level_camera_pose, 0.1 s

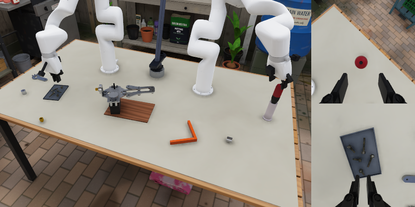R -590 794 1202, 0 100 0, -93 0 37, 15. L 572 626 924, 34 93 15, 40 0 -92, 65. Camera 881, 0 64 77, 100 0 0
R352698551500600500407500537015 L643656481534593515540500408065

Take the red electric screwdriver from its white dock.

L643657481
